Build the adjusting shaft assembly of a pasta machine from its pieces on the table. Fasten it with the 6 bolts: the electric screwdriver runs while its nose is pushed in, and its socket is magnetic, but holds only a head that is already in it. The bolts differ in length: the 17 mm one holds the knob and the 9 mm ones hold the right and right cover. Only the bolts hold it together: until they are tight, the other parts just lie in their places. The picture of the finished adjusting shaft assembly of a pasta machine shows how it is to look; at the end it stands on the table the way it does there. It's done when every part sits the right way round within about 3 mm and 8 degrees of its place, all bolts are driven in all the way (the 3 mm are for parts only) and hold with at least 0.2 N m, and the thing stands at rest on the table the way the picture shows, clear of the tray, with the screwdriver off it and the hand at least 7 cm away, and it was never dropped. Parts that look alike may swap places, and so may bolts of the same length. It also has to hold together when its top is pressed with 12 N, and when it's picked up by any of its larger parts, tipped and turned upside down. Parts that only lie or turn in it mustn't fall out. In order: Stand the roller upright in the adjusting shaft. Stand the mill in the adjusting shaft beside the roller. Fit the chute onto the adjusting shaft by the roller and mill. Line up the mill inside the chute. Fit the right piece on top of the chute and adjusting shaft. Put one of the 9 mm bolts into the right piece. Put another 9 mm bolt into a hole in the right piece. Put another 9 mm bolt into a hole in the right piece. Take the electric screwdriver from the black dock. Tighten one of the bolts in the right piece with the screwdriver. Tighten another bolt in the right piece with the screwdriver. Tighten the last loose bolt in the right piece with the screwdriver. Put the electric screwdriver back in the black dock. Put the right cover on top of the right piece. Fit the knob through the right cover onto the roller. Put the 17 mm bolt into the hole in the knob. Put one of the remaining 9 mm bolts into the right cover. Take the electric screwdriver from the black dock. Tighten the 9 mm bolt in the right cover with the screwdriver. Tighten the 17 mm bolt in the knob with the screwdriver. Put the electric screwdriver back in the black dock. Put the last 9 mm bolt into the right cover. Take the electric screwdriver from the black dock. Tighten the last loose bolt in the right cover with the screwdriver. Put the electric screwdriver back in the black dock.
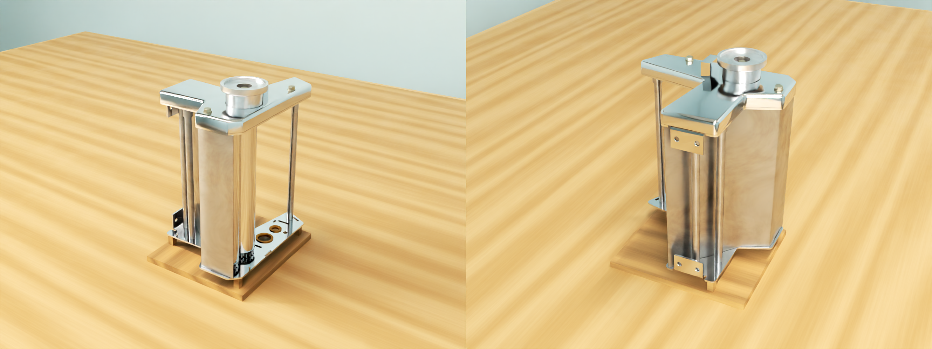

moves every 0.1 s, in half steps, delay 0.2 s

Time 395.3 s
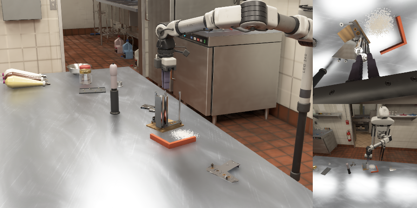C517 R509615670500600501535501406012e583537620

hold
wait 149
R498502500
R486508502
R476514505
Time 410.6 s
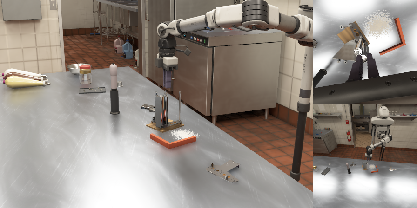C517 R510615669500600501535501406012e583536620

R474522505
R478528505
R486532504
R494532502
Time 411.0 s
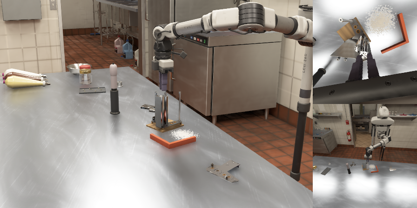C517 R505619670500600501535501406012e580539622

R498522500
R500512500
hold
hold
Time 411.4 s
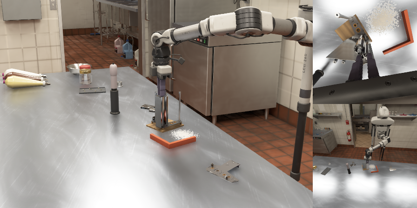C517 R504624671500600501535501406012e578543624

hold
hold
hold
hold
hold
R500500500500500500488
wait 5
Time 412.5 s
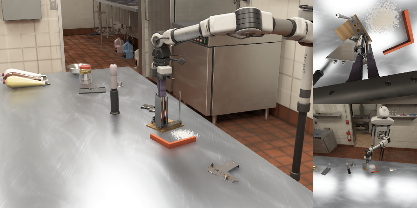C517 R504624671500600501535501406006e578543624

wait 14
R498500500
R498500498
R498500498
hold
hold
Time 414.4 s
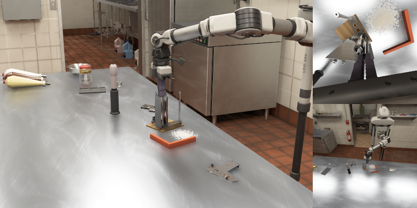C517 R504624670500600501535501406006e578543624

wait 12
R502498502
hold
hold
hold
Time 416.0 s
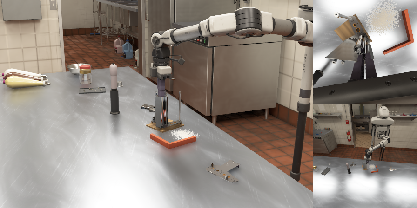C517 R504624670500600501535501406006e578543624

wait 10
R498498500
hold
R500498500
hold
hold
hold
hold
